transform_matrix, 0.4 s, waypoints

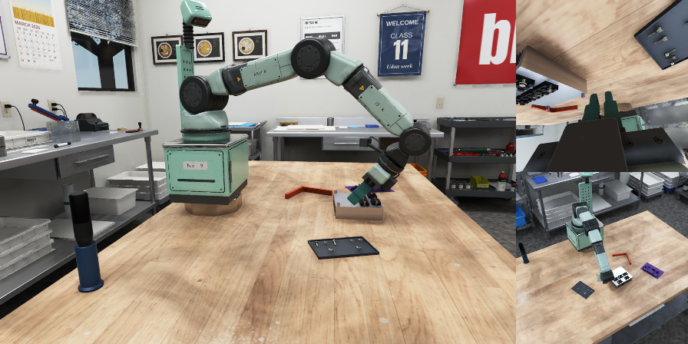R 460 -116 88, -60 22 -77, -33 -94 -1, 12. Camera 391 -1065 372, -21 95 -22, 98 21 -2
matrix: 0.728 -0.330 -0.601 0.460 -0.250 -0.944 0.216 -0.116 -0.639 -0.007 -0.769 0.088; gripper: 0.012

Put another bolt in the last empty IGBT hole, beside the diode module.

matrix: 0.852 0.220 -0.476 0.455 0.194 -0.975 -0.104 -0.145 -0.487 -0.004 -0.873 0.082
